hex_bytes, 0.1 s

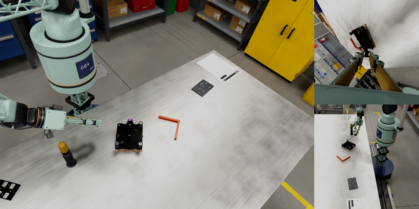R -226 874 594, 79 52 32, -60 59 54, 23. Base. Camera 1011, 7 76 64, 100 -9 0

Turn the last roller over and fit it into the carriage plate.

7D47F985E8287CC8CBF1F800800800
